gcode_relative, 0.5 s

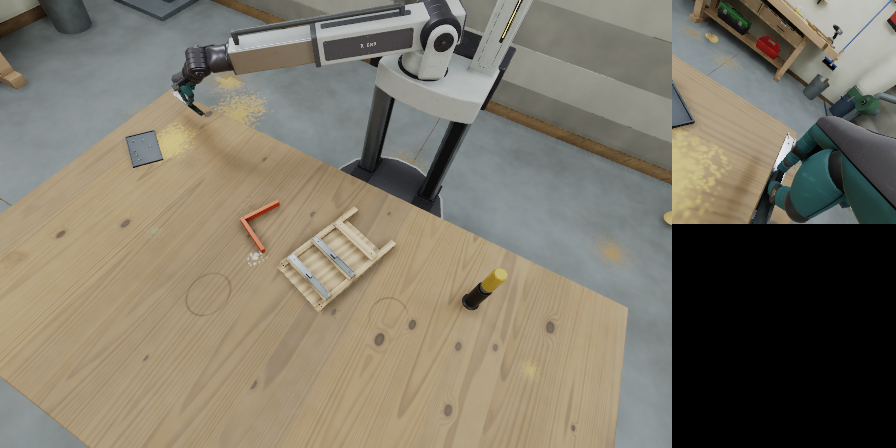R 443 -682 79, 0 -3 -100, -20 -98 3, 0, tips 16 36 122, 16 64 122, 7 33 70, -8 29 64, -17 31 57. Base. Camera 1120 234 943, -50 -21 -84, -50 86 7

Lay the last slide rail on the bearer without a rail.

G91 G1 X10.7 Y61.6 Z13.9 A6.0 B2.6 C12.3 S0.4
